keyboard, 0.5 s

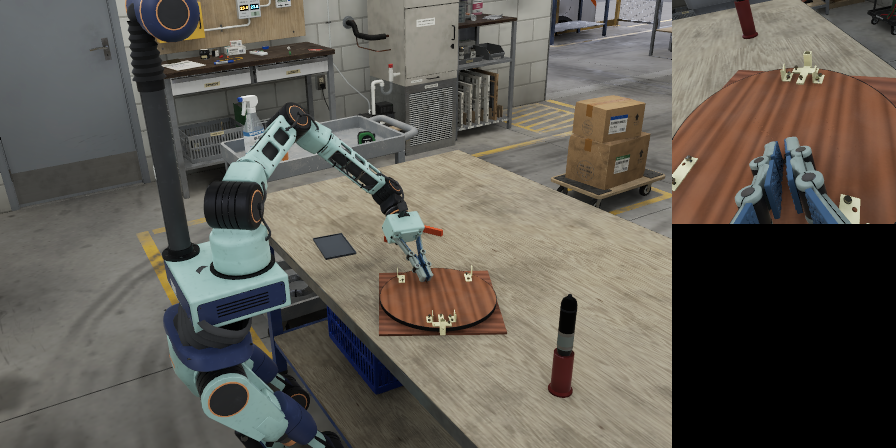R 182 825 1474, 28 51 -81, -92 -9 -38, 6. Base. Camera 1635, -3 41 91, 100 6 0

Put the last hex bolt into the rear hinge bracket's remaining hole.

> a19 r13 w17 i27 q15 j25 x6
